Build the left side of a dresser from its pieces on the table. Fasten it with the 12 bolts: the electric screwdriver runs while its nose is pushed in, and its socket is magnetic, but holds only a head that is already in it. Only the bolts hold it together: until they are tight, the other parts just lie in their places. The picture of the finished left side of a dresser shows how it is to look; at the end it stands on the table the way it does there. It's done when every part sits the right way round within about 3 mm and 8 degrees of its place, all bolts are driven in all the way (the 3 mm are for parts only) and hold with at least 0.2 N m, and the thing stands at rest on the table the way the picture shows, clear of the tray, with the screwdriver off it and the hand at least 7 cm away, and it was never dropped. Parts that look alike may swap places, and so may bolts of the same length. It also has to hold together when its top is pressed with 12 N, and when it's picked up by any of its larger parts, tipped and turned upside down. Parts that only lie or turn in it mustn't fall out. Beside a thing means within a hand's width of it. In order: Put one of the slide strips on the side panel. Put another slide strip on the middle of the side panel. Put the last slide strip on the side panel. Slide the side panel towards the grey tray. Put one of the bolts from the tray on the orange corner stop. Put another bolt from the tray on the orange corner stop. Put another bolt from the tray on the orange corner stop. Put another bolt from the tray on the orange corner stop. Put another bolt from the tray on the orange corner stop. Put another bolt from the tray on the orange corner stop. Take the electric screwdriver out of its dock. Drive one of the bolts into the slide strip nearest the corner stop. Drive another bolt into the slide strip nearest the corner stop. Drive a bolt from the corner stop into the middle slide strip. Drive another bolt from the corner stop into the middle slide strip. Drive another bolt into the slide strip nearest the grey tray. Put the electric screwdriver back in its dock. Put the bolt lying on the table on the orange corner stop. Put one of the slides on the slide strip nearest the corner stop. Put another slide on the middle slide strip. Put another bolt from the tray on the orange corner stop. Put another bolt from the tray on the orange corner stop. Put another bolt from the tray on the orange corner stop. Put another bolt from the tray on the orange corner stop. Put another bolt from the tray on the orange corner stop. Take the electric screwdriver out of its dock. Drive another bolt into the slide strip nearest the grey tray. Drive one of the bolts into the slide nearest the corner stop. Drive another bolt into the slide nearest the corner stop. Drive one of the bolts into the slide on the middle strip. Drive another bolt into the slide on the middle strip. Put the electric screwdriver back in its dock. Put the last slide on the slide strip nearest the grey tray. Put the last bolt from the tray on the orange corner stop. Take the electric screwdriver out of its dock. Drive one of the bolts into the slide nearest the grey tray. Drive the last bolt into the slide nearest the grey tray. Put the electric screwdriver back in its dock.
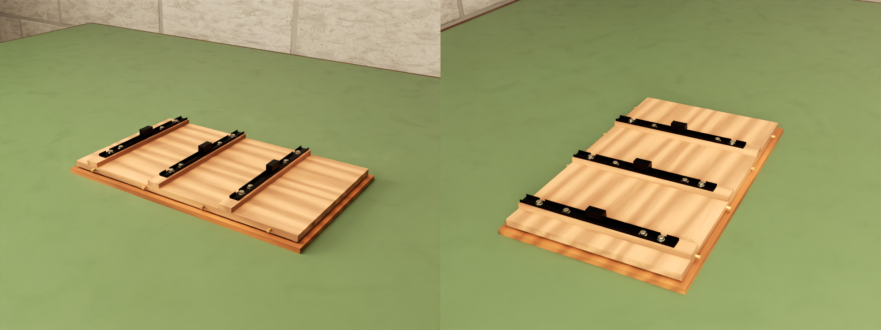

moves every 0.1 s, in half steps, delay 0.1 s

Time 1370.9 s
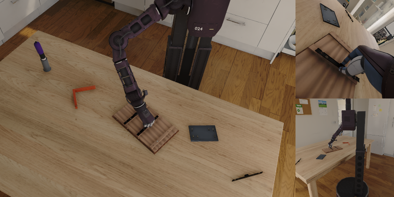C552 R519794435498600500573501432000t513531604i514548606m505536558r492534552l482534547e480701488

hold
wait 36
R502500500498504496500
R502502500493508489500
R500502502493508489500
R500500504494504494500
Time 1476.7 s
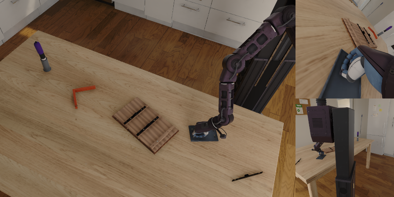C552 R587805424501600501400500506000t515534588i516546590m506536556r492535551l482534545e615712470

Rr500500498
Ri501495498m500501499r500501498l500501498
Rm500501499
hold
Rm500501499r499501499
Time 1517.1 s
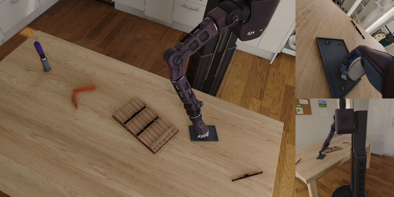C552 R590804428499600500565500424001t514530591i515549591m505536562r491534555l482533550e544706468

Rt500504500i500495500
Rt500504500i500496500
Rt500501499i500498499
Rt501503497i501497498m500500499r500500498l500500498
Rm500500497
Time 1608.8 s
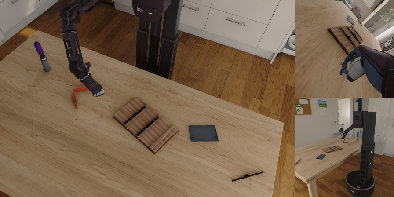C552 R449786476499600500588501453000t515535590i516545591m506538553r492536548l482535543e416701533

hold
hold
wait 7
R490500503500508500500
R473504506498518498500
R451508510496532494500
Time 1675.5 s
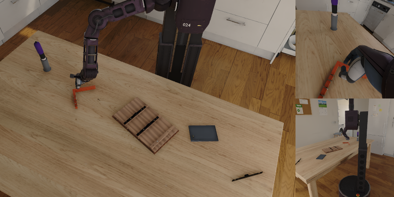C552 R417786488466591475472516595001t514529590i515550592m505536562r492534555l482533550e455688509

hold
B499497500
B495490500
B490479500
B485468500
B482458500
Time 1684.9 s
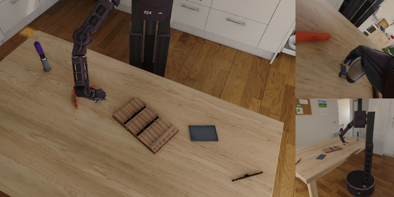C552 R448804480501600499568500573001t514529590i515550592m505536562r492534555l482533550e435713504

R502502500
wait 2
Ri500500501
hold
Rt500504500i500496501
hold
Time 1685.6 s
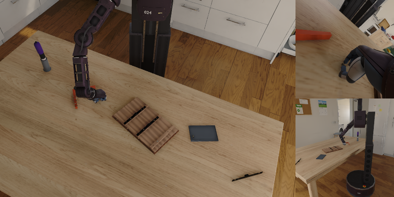C552 R448805480500600499568500574001t515529590i515550591m505536562r492534555l482533550e436713504

Rt500504500i500495500
Rt500504500i501495500
Ri501495500
R500500500t500503500
Rt500500499i500499499
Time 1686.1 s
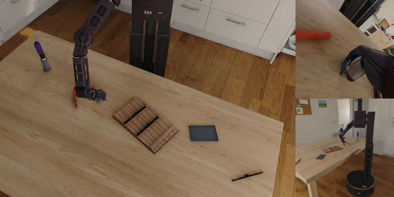C552 R449805480500600500568500574000t514534591i516545592m505536562r492534555l482533550e436713504

Rt500503497i500497497m500500499r500500499l500500499
Rt501503497m501500498r500500498l500500498
Rt501504498i501495498m501500497
Rt501504498r500500498l500500498
Rt501505498i501494498m500500497r500500498l500500498
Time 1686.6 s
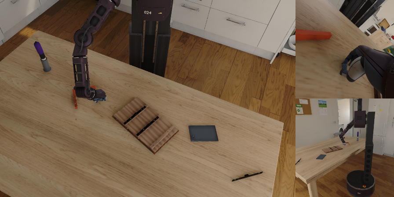C552 R448805480500600499568500574000t515534590i516545591m506536559r492534553l482533548e436713504

Ri501495498r500500498
Rt500504499i500496498m500500497r500500498l500500498
R502496500m500501498l500501499
R502490500r499501499l500501499
R502488500t501504498
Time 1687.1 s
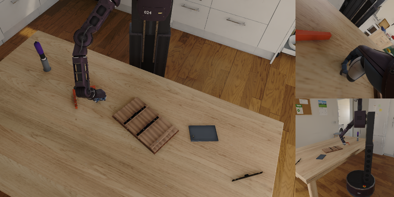C552 R448805480500600499568500574000t514534590i516545592m506537556r492534551l482533546e435713504

R502488500r500501499
R502492502r500501499l500500499
Ri501495497m500500499r500501498l500501498
R502498502m500500498
Rr500501498
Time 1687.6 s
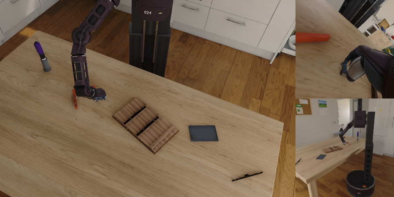C552 R448803480500600499568500574000t515534590i516545592m506537555r492535549l482534544e433711505

hold
Rm500501499
hold
hold
Rl500500499
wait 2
R500490500
R500472500
R498450500500502500500
R496434504500508500500
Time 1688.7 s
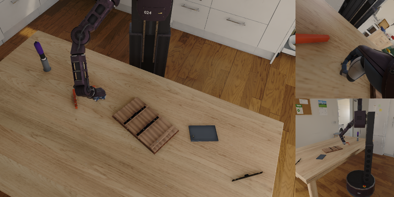C552 R448801479500600499568500574000t515534590i516545592m506538553r492536547l481535542e432710505

R490438503500518498500
R482462505502532498500
R475488506502544496500
R473500506502550496500
R471502506502552496500
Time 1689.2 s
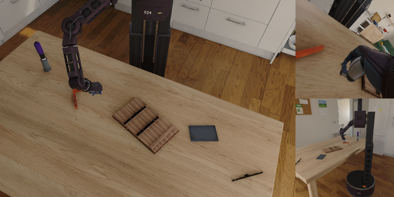C552 R445790480501600500581499559000t515534590i516544592m506538553r492536547l481535542e422702510

R471500506502550496500
R471500506500550496500
R471500506500550496500
R469502506500552496500
R471502508500550496500
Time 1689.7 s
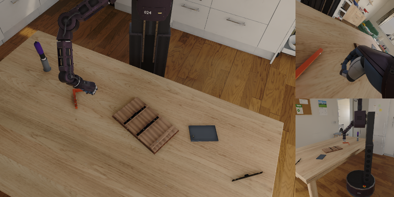C552 R438791481504600500598496520000t515534590i516544592m506538553r492536547l481535542e417701519

R471500508498550498500
R471498508498550498500
R469498508498550496500
R471498506498550496500
R471500506498550496500
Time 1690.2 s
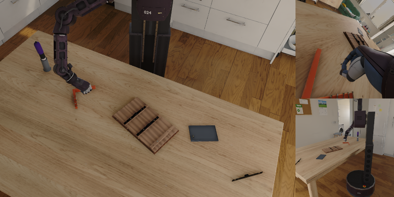C552 R431791483506600498598493482000t515534590i516544592m506538553r492536547l481535542e412699528

R471500506498550498500
R471500508498550496500
R471498506498550498500
R473498506498550498500
R473500506496552498500
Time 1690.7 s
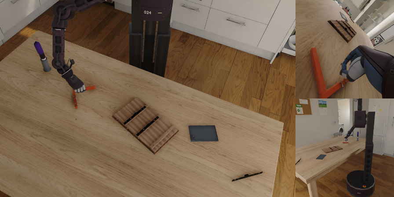C552 R423791484508599493579490440000t515534590i516544591m506538553r492536547l481535542e409697536

R473500506496552498500
R471500506496550498500
R473500506496548498500
R475500506496544500500
R479506506498538500500
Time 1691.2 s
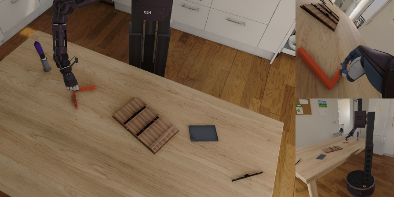C552 R416791485506599488547486413000t515534590i516544591m506538553r492536547l481535542e407695544

R486520505498528500500
R494528504498518500500
R500528500
R504520498
hold
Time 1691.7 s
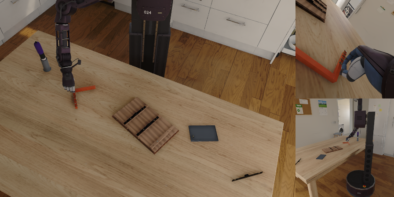C552 R413795486504599485528485405000t515534590i516544591m506538553r492536547l481535542e409700549

hold
hold
hold
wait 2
Rt501503499i501497498l501500501
Rm500499501r500500501
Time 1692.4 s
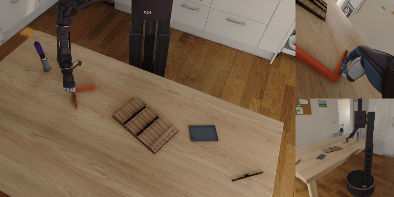C552 R413797486503599485528485405000t515535590i516544591m506538553r492536547l481535542e409702549

hold
Rt500503499m500499502r500499501l500500501
hold
R502500500i500496498
R502506500
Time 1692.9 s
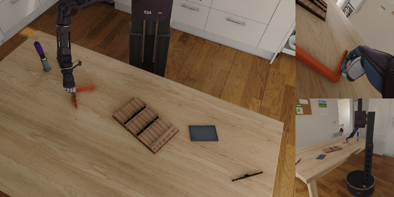C552 R413797486503599485528485405000t515535590i517544591m506537555r492535548l482535544e409702549

R502512498
R502512498
R502510500
R502508502
R502506500
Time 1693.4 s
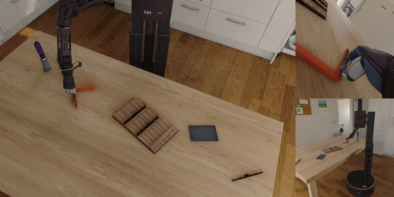C552 R413799486503599485528485405000t515535590i516544591m506537555r492535549l482535544e410704548

hold
hold
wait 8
R502500500
R502502500
hold
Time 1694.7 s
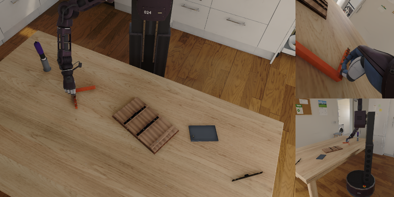C552 R413800486503599485528485405000t515535590i516544591m506537555r492535549l482535544e411705548

R500502500
R498502500
R496500500
R496500500
hold
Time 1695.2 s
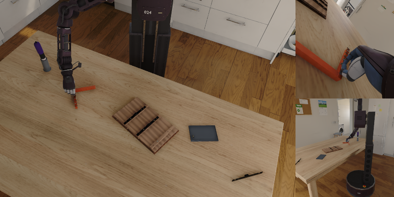C552 R412800486503599485528485405000t515535590i516544591m506537555r492535549l482535544e411705547

hold
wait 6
Rt500502499i500498499
Rt499500500i500499500
Rt500498500i500502500
Rt500495500i499504500
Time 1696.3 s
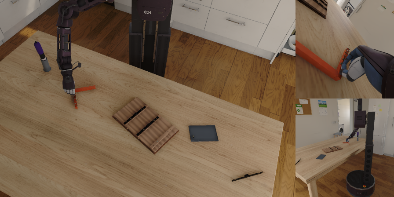C552 R412800486503599485528485405000t515534590i516544592m506537555r492535549l482535544e411705547

Ri499505500
R502500498
Rt500496501i500502500
hold
Rt500497501
hold
R502496502t500497502
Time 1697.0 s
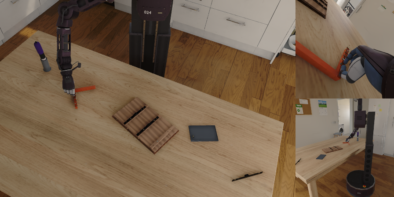C552 R412800486503599485528485405000t515530589i515549591m506537555r492535549l482535544e411705547

R502488502
R498478500
R490474499t500501500m500500502r500500502l500500501
R484474499i500501500m500499505
R484478501m500500505r500498503l501498503
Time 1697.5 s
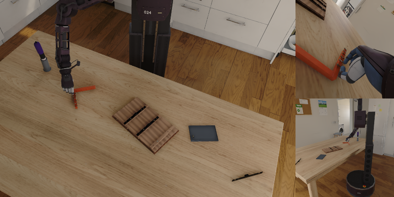C552 R411796486503599485528485405002t515528591i515549591m506537556r492535549l482535544e409702548

R490484499t499501499m500500505r500498503l500499502
Rr500499503
Rl500500501
Rr500500502l500500502
Rr500500502l501499503
Rr500500502
hold
Rl500500501
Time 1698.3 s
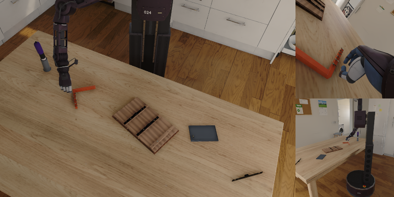C552 R408794486503599485528485405001t514530590i515550592m506537562r492534555l482533550e408699548

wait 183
R502492500
R502482500
R502474500
R500470498
R502472500
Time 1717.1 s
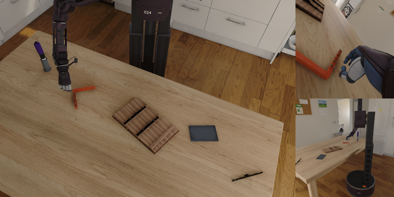C552 R409791486503599485528485405001t514530590i515550592m506537562r492534556l482533550e407696548

R502474500
R504484500
hold
hold
hold
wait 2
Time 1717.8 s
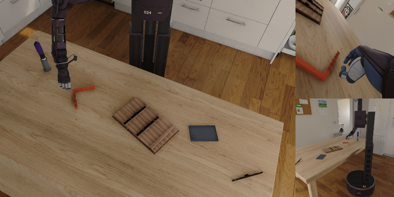C552 R408787486503599485528485405001t514530590i515550592m506537562r492534556l482533550e406692549

hold
B498499493
B493497479
B487495462
B482493447
B478492437
B475491429
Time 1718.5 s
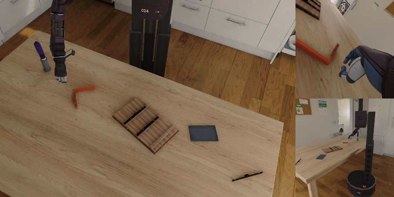C552 R399787501502599485519485403001t514530590i515550592m506537562r492534556l482533550e403692564

B475491427
B476491429
B478492435
B481493445
B486494459
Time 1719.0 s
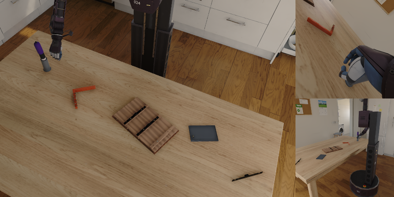C552 R383787546498599485494485401001t514530590i515550592m506537562r492534556l482533550e401692606

B492496475
hold
hold
hold
R502498500
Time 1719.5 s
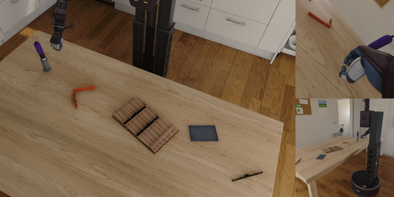C552 R380787561497599485486485402001t514530590i515550592m506537562r492534556l482533550e403692620

hold
hold
hold
hold
hold
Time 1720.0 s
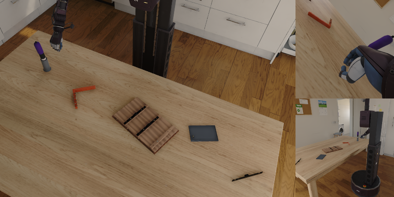C552 R380787561497599485486485402001t514530590i515550592m506537562r492534556l482533550e403692620

hold
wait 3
Rt500497503i499503504m499500503
Rt500487511i499515512m499501516r500499510l500499503
Rt501476515i500529514m498516535r499508532l501499519
Rt501465510i501532508m498542539r498530545l498518538
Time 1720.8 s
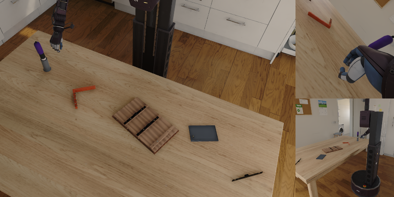C552 R380787561497599485486485402012t514523597i514558600m505536571r492532561l482532552e403692620

Rt499472504i504524501m499551528r497553536l493546536
Rt498482499i503512498m500540510r499550517l493551519
Ri502505499r500526503l496539499
Rr500512498l500515495
Rr500505499l501506497
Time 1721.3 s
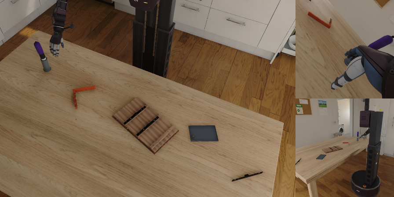C552 R380787561497599485486485402081t513490603i518589604m503589605r490585603l476582589e403692620

Rl500503499
Rl500502499
Rl500502499
Rl500502499
hold
R502486500500502500500
R498468500498504498500
R492460501491512489500
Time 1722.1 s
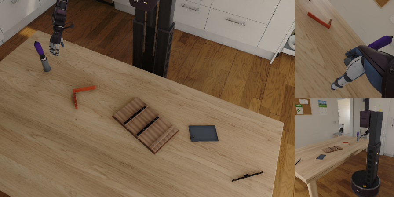C552 R380785561497599485485485402081t513490603i518589604m504589605r489590602l476588585e403691620

R486466499482524477500
R482474499474534468500
R480478500469540464500
R478480502465540463500
R478482502465540463500
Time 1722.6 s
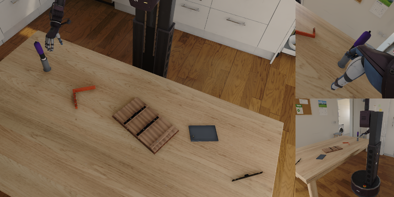C552 R376778561513593466458474413081t513490603i518589604m504589605r489590602l476588585e403688621

R482482501463538465500
R482484501461538465500
R482484501458536467500
R484486501458534467500
R486488501456534469500
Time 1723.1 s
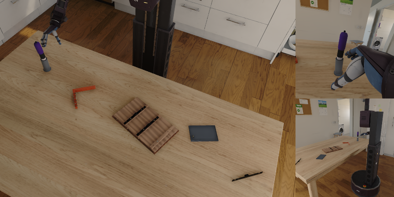C552 R371773560521571433426467441081t513490603i518589604m504589605r489590602l476588585e406695622

R486488501454534470500
R486490499452534470500
R488490499452532472500
R488490497450530474500
R490490497450530476500
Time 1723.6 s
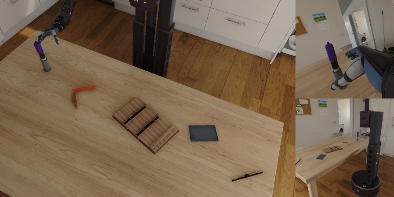C552 R366769560513534407407472477081t513490603i518589604m504589605r489590602l476588585e412706623

R490490495453528478500
R492494495459524481500
R494494498463520483500
R496494498467516485500
R496494498475514490500
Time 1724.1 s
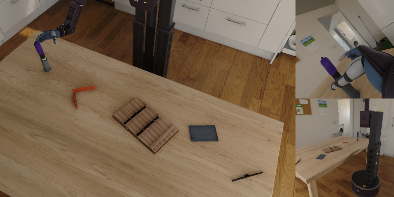C552 R363766559496498400401485505081t513490603i518589604m504589605r489590602l476588585e419718620

R498496498481510493500
R498496498486508495500
hold
hold
hold
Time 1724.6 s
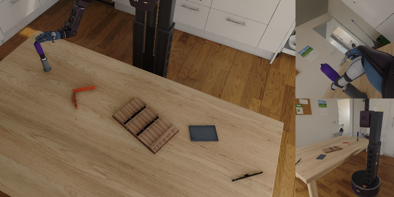C552 R362765559488486402401491513081t513490603i518589604m504589605r489590602l476588585e421722618

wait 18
R503498492
R502496476
R499494456
R497490436
R494488423
R492486419
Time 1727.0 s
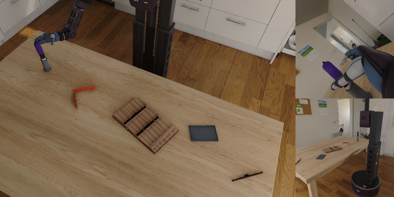C552 R362764554488485402401491513081t513490603i518589604m504589605r489590602l476588585e421723615

R492486421
R493486427
R495488435
R496490444
R498492452
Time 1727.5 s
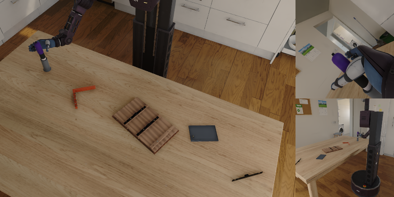C552 R360761534488485402401491513081t513490603i518589604m504589605r489590602l476588585e420725605

R499494462
R500496472
hold
hold
hold
